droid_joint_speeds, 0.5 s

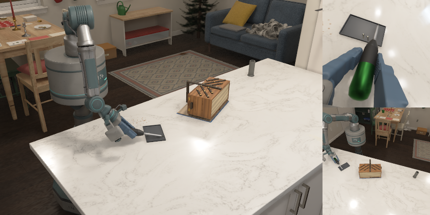R joints 51 69 95 79 41 25, 512 -335 806, 56 34 -75, 52 -85 0, 36. Torso joints 305. Base. Camera 1124 -1556 1674, -31 83 -47, 94 35 -1

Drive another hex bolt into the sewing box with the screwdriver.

[-0.01, 0.00, 0.00, 0.01, 0.00, 0.00, 1.00, 0.000, 0.000, 0.000, 0.000]
